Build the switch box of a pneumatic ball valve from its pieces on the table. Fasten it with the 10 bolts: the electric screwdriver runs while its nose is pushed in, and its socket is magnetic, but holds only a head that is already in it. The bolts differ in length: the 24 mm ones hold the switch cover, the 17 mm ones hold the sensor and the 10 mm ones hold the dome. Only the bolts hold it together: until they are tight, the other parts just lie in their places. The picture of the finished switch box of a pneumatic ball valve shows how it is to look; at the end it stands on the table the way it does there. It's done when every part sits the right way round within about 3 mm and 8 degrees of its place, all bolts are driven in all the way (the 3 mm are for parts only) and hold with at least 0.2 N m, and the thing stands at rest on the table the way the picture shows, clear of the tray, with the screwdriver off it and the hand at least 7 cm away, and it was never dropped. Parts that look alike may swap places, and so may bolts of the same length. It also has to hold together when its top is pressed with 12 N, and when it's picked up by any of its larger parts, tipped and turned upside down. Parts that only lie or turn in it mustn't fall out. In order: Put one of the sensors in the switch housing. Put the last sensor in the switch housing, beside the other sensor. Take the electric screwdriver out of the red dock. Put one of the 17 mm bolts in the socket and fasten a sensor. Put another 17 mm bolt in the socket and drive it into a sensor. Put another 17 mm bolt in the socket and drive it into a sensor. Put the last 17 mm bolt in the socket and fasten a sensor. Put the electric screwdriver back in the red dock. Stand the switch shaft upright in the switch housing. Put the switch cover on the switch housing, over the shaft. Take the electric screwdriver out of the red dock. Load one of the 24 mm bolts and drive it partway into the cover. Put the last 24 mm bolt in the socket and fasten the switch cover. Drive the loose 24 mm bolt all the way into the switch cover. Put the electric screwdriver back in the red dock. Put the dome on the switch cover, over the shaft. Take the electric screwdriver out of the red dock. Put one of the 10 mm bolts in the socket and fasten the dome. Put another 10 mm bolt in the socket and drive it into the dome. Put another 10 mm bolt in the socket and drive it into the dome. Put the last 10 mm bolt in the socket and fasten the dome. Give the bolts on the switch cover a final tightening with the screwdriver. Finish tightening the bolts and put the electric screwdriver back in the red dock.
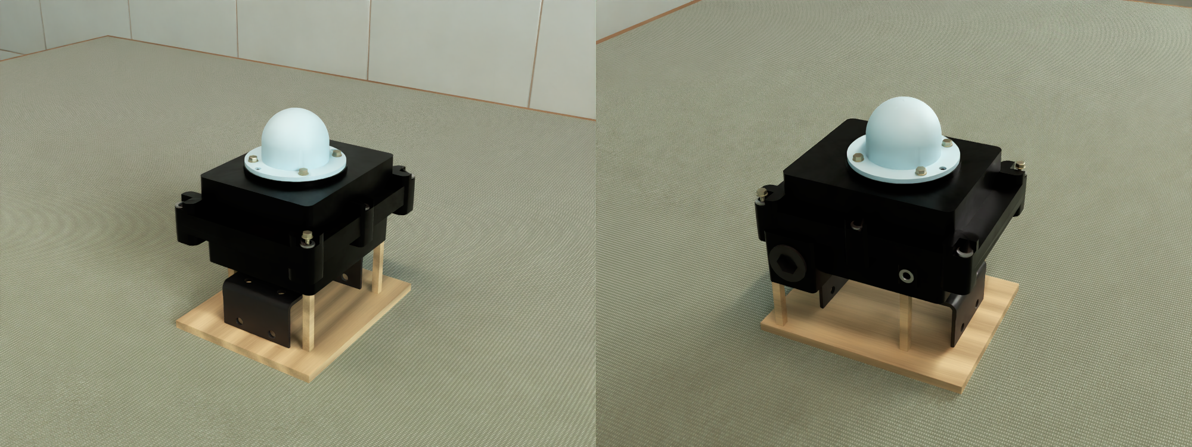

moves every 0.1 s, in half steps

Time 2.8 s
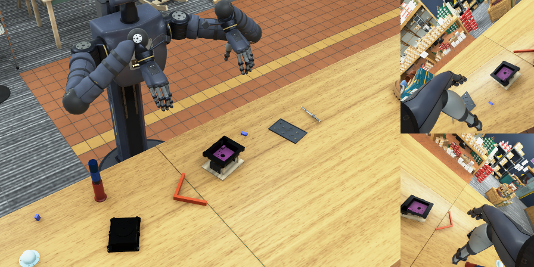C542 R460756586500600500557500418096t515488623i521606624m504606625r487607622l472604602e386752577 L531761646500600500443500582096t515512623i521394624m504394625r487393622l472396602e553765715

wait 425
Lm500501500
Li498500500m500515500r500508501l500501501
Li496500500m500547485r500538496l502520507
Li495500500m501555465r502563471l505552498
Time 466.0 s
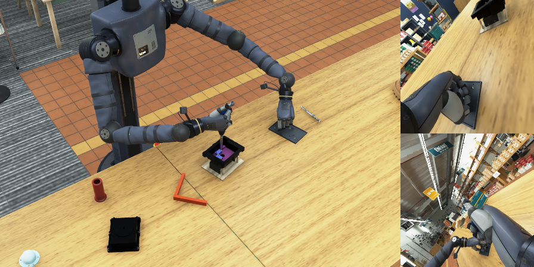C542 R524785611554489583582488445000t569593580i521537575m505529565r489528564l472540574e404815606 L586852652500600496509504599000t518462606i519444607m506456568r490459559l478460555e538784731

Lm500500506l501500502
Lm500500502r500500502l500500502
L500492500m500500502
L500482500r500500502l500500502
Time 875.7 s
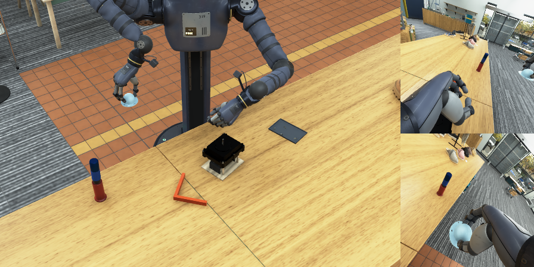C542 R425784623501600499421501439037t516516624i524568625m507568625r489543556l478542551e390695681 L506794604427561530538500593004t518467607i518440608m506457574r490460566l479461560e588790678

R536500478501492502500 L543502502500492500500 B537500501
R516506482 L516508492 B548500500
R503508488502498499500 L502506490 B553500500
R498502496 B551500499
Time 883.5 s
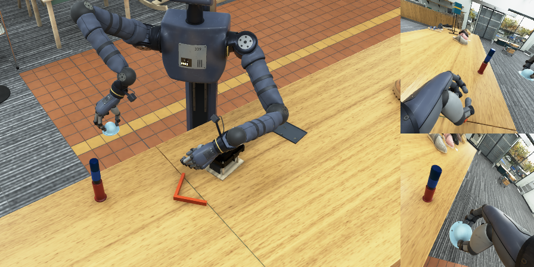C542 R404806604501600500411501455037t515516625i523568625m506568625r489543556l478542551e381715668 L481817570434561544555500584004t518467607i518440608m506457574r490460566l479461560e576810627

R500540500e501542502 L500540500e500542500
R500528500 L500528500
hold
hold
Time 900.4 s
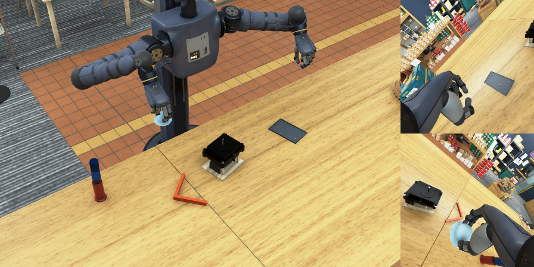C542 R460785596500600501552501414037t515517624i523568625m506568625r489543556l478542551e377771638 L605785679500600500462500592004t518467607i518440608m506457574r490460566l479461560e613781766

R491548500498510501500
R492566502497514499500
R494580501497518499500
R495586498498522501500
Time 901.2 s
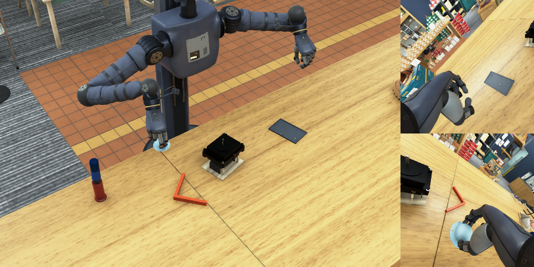C542 R457820595501600498524498403037t515517624i523568625m506568625r489543556l478542551e378797644 L605785679500600500462500592004t518467607i518440608m506457574r490460566l479461560e613781766

R496588500496520502500
R494580501498518501500
R494568501497512499500
R498556501497508499500e500520518
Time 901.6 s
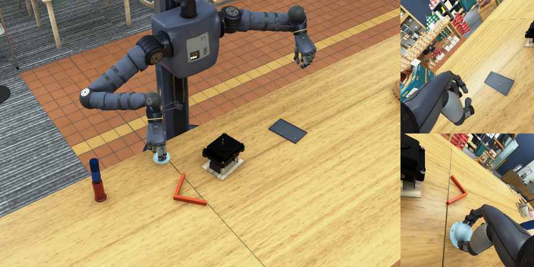C542 R456837595500600496513496401037t515517624i523568625m506568625r489543556l478542551e378805650 L605785679500600500462500592004t518467607i518440608m506457574r490460566l479461560e613781766

R500542500500504500500
R500532500
R500522500
hold
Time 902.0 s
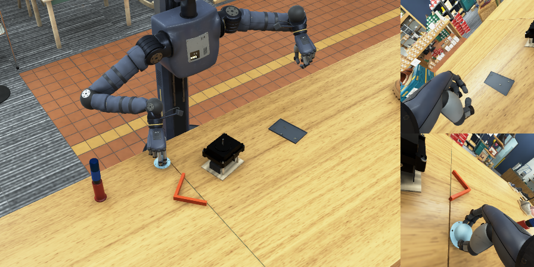C542 R456843595500600496512496401037t515517624i523568625m506568625r489543556l478542551e378807651 L605785679500600500462500592004t518467607i518440608m506457574r490460566l479461560e613781766

hold
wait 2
Ri499494499
hold
hold
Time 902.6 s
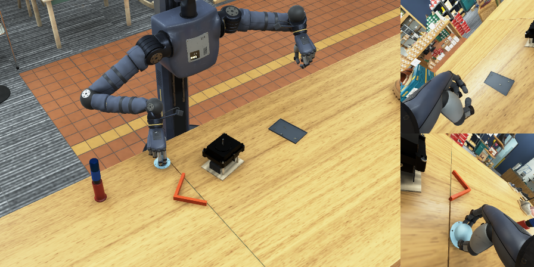C542 R456843595500600496512496401037t515517624i523568626m506568625r489543556l478542551e378807651 L605785679500600500462500592004t518467607i518440608m506457574r490460566l479461560e613781766

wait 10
R500504500
R501508502498500501500
R499510503
R499508503t501509499i499496499m500495499
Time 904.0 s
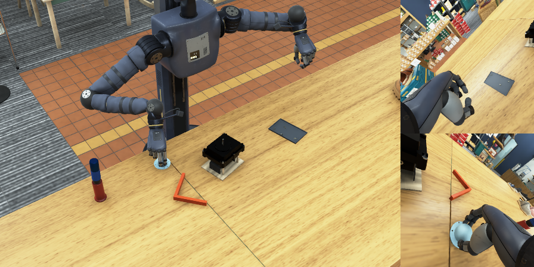C542 R456845595500600495512495401037t515517624i523568626m506568625r489543556l478542551e378808652 L605785679500600500462500592004t518467607i518440608m506457574r490460566l479461560e613781766

Rt500503500i500499500m500498500
Rt500498500i500502500m500501500
Rt500497500i500503500m500502500
Rt500496500i500504500m500504500
Rt500495500i500505500m500505500
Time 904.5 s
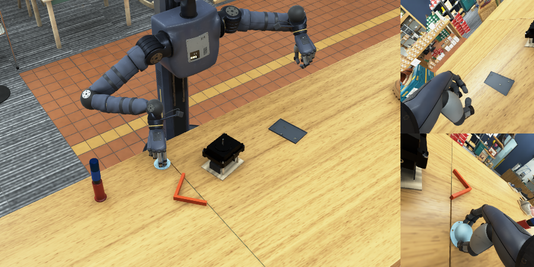C542 R456845595500600495512495401042t515514624i523571625m506571625r489543556l479542551e378808652 L605785679500600500462500592004t518467607i518439608m506457574r490460566l479461560e613781766

Rt500489500i500515500m500514500r500498504l500499501
Ri501515500m500515500r500499503l500498505
Rt500495500r501498507l500499504
Rr501499506l500499505
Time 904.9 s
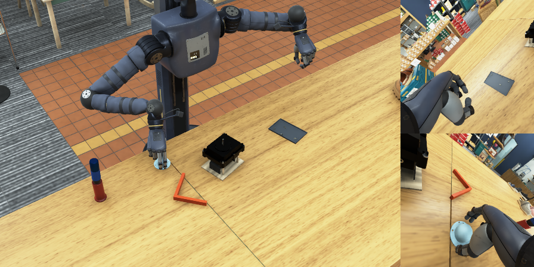C542 R456845595500600495512495401066t515505624i524587626m506586625r490541561l479540555e378808652 L605785679500600500462500592004t518467607i518439608m506457574r490460566l479461560e613781766

R500498500t500501500r500499506l500499504
R502490499l500499504
R503478501r500500502
R501472502
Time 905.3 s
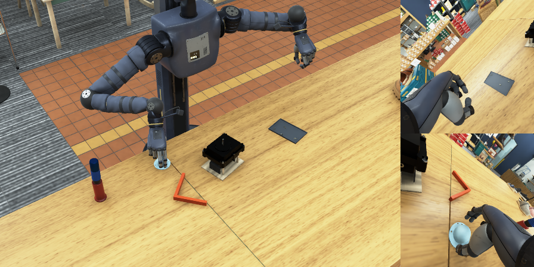C542 R456842595500600495512495401066t515506624i524587626m506587625r490540566l479539559e378807651 L605785679500600500462500592004t518467607i518439608m506457574r490460566l479461560e613781766

R500470500
R499470498
R500474500
R500484500
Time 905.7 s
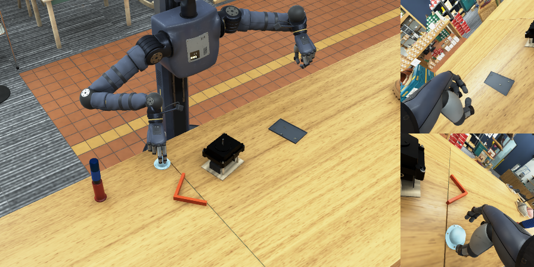C542 R456836595500600495512495401066t515506624i524587626m506587625r490540566l479539560e378805650 L605785679500600500462500592004t518467607i518439608m506457574r490460566l479461560e613781766

hold
hold
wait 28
R504492500500496500500
R514478502500492500500
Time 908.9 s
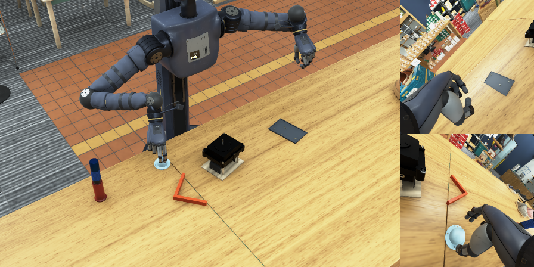C542 R456835595500600495513495401066t515506624i524587626m506587625r490540566l479539560e378805649 L605785679500600500462500592004t518467607i518439608m506457574r490460566l479461560e613781766

R529462502502486499500
R542448500502480499500
R549438501503474501500
R550432503503470501500
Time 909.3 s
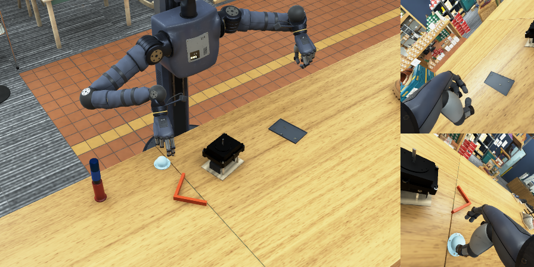C542 R465825596500600497527497404066t515506624i524587626m506587625r490540566l479539560e381798640 L605785679500600500462500592004t518467607i518439608m506457574r490460566l479461560e613781766

R552430502502466499500
R554430501502466499500
R558430501502466499500
R561430502502466499500
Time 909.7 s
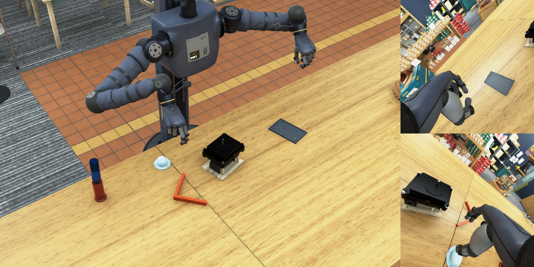C542 R476810596500600498550498414066t515506624i524587626m506587625r490540566l479539560e391796629 L604785679500600500462500592004t518467607i518439608m506457574r490460566l479461560e613781766

R559430503502466499500
R558428506503468501500
R556432507503470501500e575482453
R553438504500474500500e560468463
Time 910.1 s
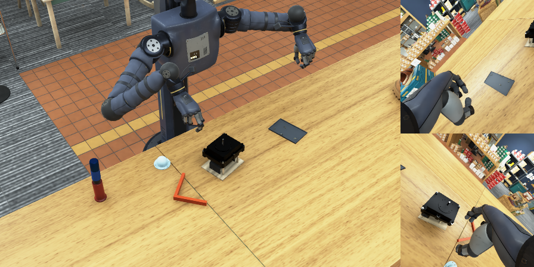C542 R489795598500600500570500428066t515506624i524587626m506587625r490540566l479539560e409796618 L605785679500600500462500592004t518467607i518439608m506457574r490460566l479461560e613781766

R541450503500480500500e540466472
R528462502502486499500e523466483
R515478499501492497500
hold
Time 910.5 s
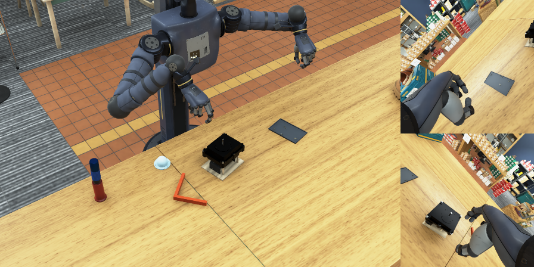C542 R496786598500600500578500437066t515506624i524587626m506587625r490540566l479539560e415789614 L605785679500600500462500592004t518467607i518439608m506457574r490460566l479461560e613780767

R500500500
hold
hold
hold
R500494500e497488499 L500494500
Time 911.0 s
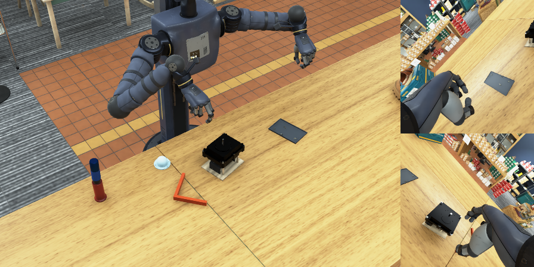C542 R496786598500600500578500437066t515506624i524587626m506587625r490540566l479539560e415789614 L605785679500600500462500592004t518467607i518439608m506457574r490460566l479461560e613781767

R500480500e497476499 L500480500e501484497
R500464500e500464500 L500466500e500466500
R500454500e500452500 L498454501e501452502
R498446501e500444500 L499446503e499444503
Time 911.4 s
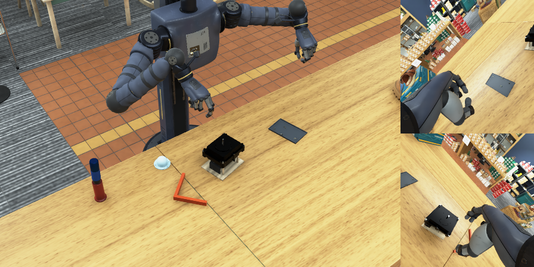C542 R496777598500600500578500437066t515506624i524587626m506587625r490540566l479539560e415782614 L604776679500600500462500592004t518467607i518439608m506457574r490460566l479461560e613774766

R498440501e500438500 L500440500e500440500
R500438500e501436502 L500436500e498436501
R500440500e502438504 L500440500e498440501
R500446500e500446504 L500446500e498446501
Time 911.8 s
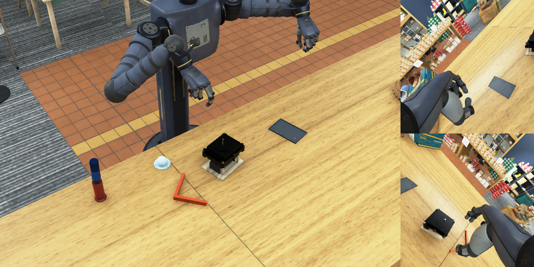C542 R496764598500600500578500437066t515506624i524587626m506587625r490540566l479539560e415768613 L605763679500600500462500592004t518467607i518439608m506457574r490460566l479461560e613760766

R500456500e501456506 L500456500e496456502
R500470500e501468506 L500470500
R500486500 L500486500
hold
